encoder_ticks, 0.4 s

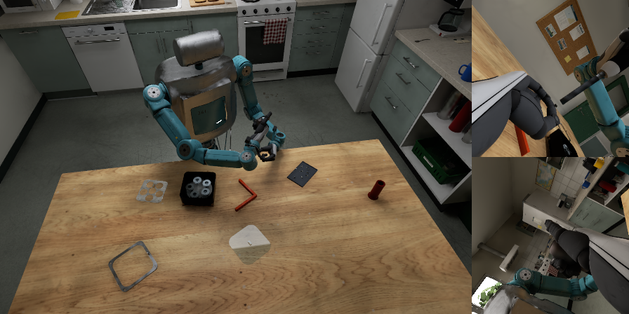R joints 71 -2 -49 55 143 -89 26, 414 94 1117, -94 17 30, 15 98 -9, 0, tips 66 95 79, 21 30 69, 5 31 60. L joints 11 12 -4 94 112 -56 4, 468 82 906, -15 -97 21, -99 14 -3, 0, tips 18 -41 106, 19 -53 108, 7 -45 63. Torso joints 252. Base. Camera 1187 -458 1902, -58 34 -75, 53 85 -3
2854,2027,1486,2675,3670,1034,2347,0,66,95,79,21,30,69,5,31,60,2171,2181,2001,3123,3324,1411,2089,0,18,-41,106,19,-53,108,7,-45,63,252,0,0,2048

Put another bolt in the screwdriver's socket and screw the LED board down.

2855,2027,1486,2676,3669,1035,2347,0,65,96,80,21,32,65,5,35,57,2179,2197,1994,3147,3306,1420,2109,0,20,-55,98,23,-36,93,7,-45,63,252,0,0,2048
